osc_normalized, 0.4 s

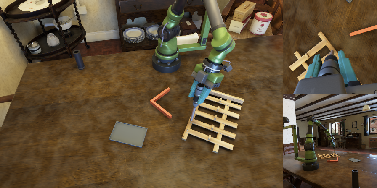R 426 15 935, 22 -32 -92, -88 -47 -5, 34. Camera 884 -242 1508, -66 6 -74, 14 99 -4

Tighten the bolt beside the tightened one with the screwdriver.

[0.013, -0.005, -0.009, 0.064, 0.098, 0.006, 1.00]
